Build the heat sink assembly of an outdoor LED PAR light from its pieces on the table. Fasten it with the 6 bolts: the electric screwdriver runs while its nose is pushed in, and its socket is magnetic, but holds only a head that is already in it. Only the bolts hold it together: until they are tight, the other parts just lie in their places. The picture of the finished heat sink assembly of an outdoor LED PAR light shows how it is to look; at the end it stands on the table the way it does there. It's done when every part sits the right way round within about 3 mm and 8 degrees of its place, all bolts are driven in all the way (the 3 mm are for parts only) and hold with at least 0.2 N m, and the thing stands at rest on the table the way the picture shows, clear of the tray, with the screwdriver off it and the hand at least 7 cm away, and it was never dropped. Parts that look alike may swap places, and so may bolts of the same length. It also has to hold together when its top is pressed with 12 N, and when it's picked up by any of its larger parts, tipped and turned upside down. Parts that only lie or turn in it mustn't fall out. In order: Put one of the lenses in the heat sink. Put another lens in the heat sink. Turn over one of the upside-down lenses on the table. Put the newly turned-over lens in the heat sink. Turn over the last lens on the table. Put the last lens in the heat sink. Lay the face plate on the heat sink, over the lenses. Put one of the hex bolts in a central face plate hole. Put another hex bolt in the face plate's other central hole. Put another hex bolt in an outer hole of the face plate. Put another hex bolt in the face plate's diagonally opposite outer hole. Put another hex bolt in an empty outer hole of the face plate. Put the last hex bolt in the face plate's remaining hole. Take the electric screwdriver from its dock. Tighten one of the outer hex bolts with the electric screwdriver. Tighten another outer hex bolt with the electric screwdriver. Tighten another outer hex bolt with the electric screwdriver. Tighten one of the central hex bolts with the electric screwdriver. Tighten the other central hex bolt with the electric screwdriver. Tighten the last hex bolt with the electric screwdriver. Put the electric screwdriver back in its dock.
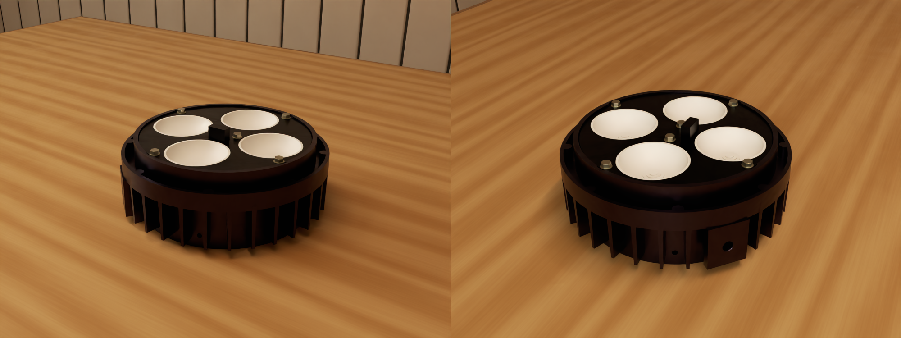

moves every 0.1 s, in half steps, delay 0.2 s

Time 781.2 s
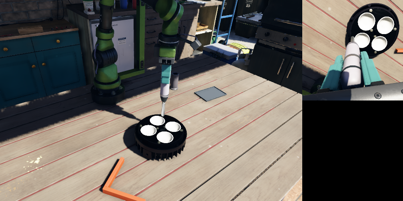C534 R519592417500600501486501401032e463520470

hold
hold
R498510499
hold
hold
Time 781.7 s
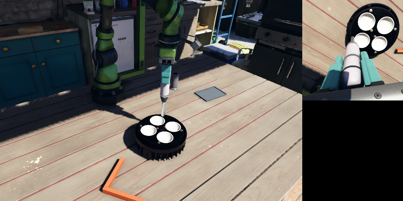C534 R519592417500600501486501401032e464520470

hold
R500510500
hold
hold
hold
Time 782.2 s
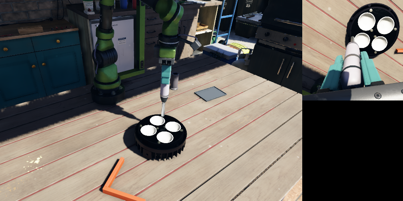C534 R519592417500600501486501401032e464520470

R499510502
hold
hold
R498510499
hold
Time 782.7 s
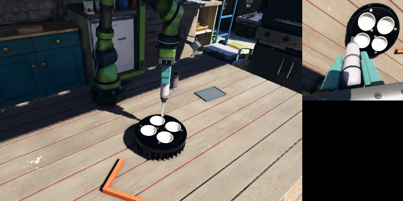C534 R519593417500600500486500401032e463520471

hold
hold
hold
hold
hold
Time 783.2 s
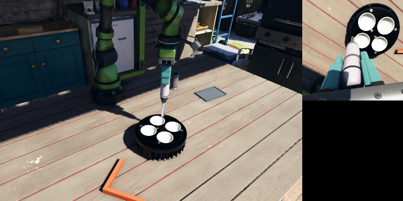C534 R519593417500600500486501401032e463520470

hold
hold
hold
hold
hold
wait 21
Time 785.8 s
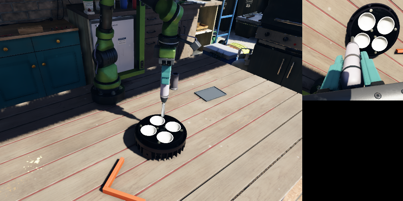C534 R519593417501600500486501401032e463520470

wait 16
R500504500
R497490501
R501476503
R510466514499496502500
R526460533499492502500
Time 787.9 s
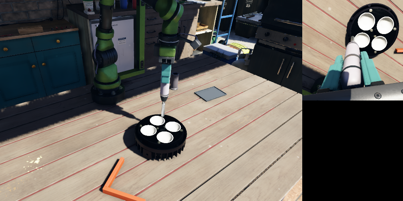C534 R519590417501600500486500401032e463520471

R543472551500490500500
R553484568500486500500
R553494582500484500500
R549498587501484498500
R545498589503484499500
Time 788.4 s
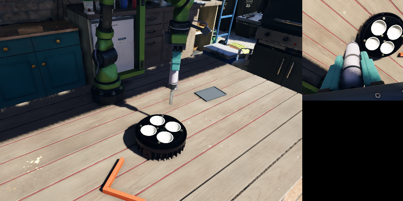C534 R530584433500600499497499400032e463520473

R539498592502486501500
R532498595500486500500
R525496597500484500500
R519496600500484500500
R514496599501484498500
